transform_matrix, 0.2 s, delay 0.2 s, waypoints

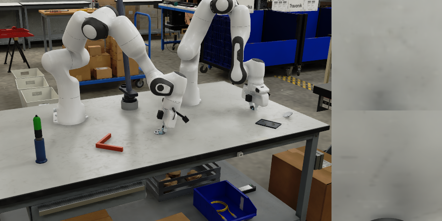R 419 22 24, -7 -25 -96, 96 -28 0, 17. L 341 643 15, 0 0 -100, 100 0 0, 17. Camera 1993 -767 749, -84 42 -34, 45 89 1
right matrix: 0.269 0.960 -0.072 0.419 0.926 -0.279 -0.255 0.022 -0.265 0.002 -0.964 0.024; gripper: 0.017
left matrix: -0.002 1.000 0.001 0.341 1.000 0.002 0.003 0.643 0.003 0.001 -1.000 0.015; gripper: 0.017

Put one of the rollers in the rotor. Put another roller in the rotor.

right matrix: 0.277 0.961 -0.012 0.417 0.960 -0.277 -0.034 0.017 -0.036 -0.002 -0.999 0.024; gripper: 0.000
left matrix: -0.003 1.000 0.003 0.340 1.000 0.003 0.004 0.642 0.004 0.003 -1.000 0.015; gripper: 0.000
